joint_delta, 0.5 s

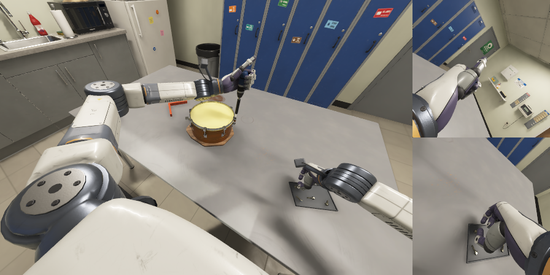R joints 71 48 -88 117 43 -72 76, 514 -143 38, -9 7 -99, 100 2 -8, 4, tips 17 33 106, 18 62 108, 6 44 74, -10 40 66, -21 39 59. L joints 83 57 -92 91 41 27 132, 642 147 331, -1 -99 12, -99 -1 -16, 0, tips 66 -95 80, 22 -41 74, 5 -40 73, -11 -37 70, -28 -41 71. Torso joints 611. Base. Head 32 48. Camera 117 43 562, 57 36 -74, 54 -84 0

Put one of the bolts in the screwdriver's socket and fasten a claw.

R459497474520376457578499t500500500i500500500m500500500r500500500l500500500 L503501498501498498501500t498499500i500501497m500499495r500499496l500500498 B500500500
